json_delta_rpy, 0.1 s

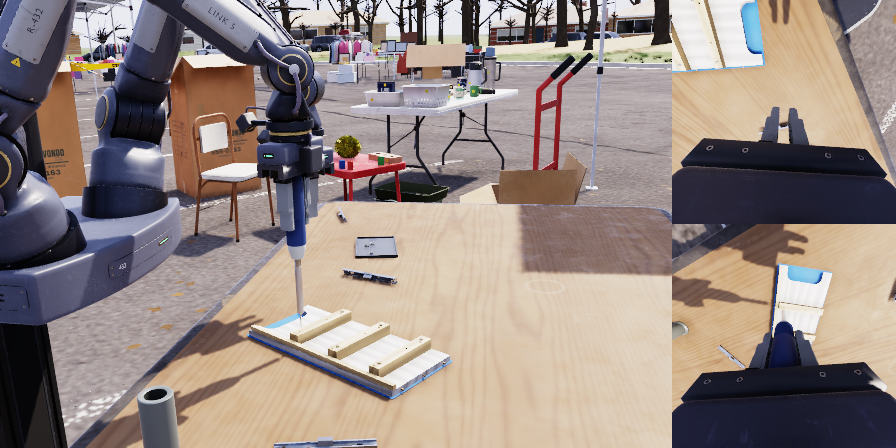R 461 -48 974, 0 0 -100, 31 95 0, 30. L 422 171 932, -1 0 -100, -76 64 0, 12. Base. Camera 738 -965 1231, -22 94 -27, 98 22 -4

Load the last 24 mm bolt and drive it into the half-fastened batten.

{"right": {"position": {"x": -0.8, "y": -0.1, "z": -2.0}, "grip": 0.00}}
